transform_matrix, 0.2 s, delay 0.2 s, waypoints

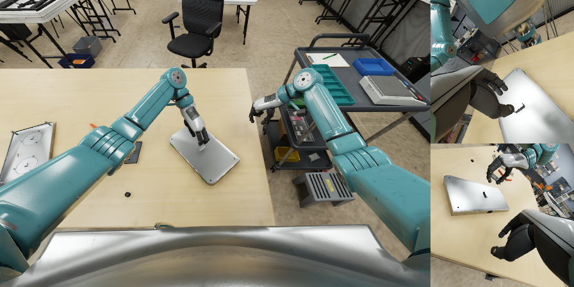R 544 -190 885, 0 0 -100, 25 97 0, 15, tips 16 26 124, 16 67 125, 6 44 74. L 467 61 879, -3 -2 -100, 74 67 -4, 34, tips 15 -22 125, 24 -71 126, 6 -71 125. Base. Head -1 58. Camera 130 -2 1369, 53 -1 -85, -2 -100 0
right matrix: -0.969 0.249 0.001 0.544 0.249 0.969 0.003 -0.190 0.000 0.003 -1.000 0.885; gripper: 0.015; thumb: 0.016 0.026 0.124; index: 0.016 0.067 0.125; middle: 0.006 0.044 0.074
left matrix: -0.668 0.743 -0.032 0.467 0.744 0.668 -0.024 0.061 0.004 -0.040 -0.999 0.879; gripper: 0.034; thumb: 0.015 -0.022 0.125; index: 0.024 -0.071 0.126; middle: 0.006 -0.071 0.125
base: 0.000 0.000 0.000
head: -0.022 1.007

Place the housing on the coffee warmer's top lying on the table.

right gripper: 0.014; index: 0.015 0.068 0.125; middle: 0.006 0.044 0.075
left matrix: -0.668 0.743 -0.032 0.468 0.744 0.668 -0.024 0.056 0.004 -0.040 -0.999 0.859; thumb: 0.016 -0.022 0.125
